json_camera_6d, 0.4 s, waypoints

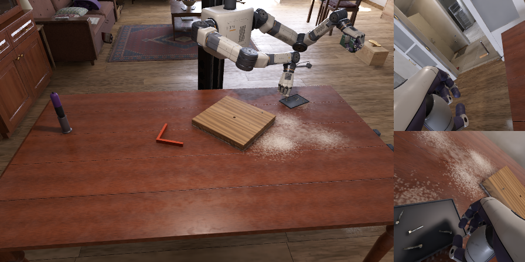R 516 -198 1592, 0 78 62, -31 59 -75, 5, tips 18 32 106, 18 62 108, 7 43 74, -10 40 66, -21 39 60. L 861 -433 1502, 18 93 32, -45 -21 87, 3, tips 17 -34 106, 18 -61 108, 6 -43 75, -10 -40 66, -21 -39 60. Base. Camera 856, 0 -78 -62
{"right": {"position": [0.516, -0.198, 1.592], "rotation": [0.951, 0.194, -0.240, -0.309, 0.590, -0.746], "gripper": 0.005, "thumb": [0.018, 0.032, 0.106], "index": [0.018, 0.062, 0.108], "middle": [0.007, 0.043, 0.074], "ring": [-0.010, 0.040, 0.066], "little": [-0.021, 0.039, 0.060]}, "left": {"position": [0.861, -0.433, 1.502], "rotation": [-0.874, 0.305, -0.379, -0.451, -0.213, 0.867], "gripper": 0.003, "thumb": [0.017, -0.034, 0.106], "index": [0.018, -0.061, 0.108], "middle": [0.006, -0.043, 0.075], "ring": [-0.010, -0.040, 0.066], "little": [-0.021, -0.039, 0.060]}, "base": [0.000, 0.000, 0.000]}

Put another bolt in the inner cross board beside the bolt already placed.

{"right": {"position": [0.519, -0.194, 1.594], "rotation": [0.978, 0.132, -0.162, -0.209, 0.607, -0.767], "gripper": 0.004, "thumb": [0.018, 0.033, 0.106], "index": [0.018, 0.061, 0.108], "middle": [0.006, 0.043, 0.074], "ring": [-0.010, 0.040, 0.065], "little": [-0.021, 0.039, 0.059]}, "left": {"position": [0.861, -0.432, 1.502], "rotation": [-0.873, 0.305, -0.381, -0.452, -0.214, 0.866], "gripper": 0.003, "thumb": [0.017, -0.034, 0.106], "index": [0.018, -0.061, 0.108], "middle": [0.006, -0.043, 0.075], "ring": [-0.010, -0.040, 0.066], "little": [-0.021, -0.039, 0.060]}, "base": [0.000, 0.000, 0.000]}
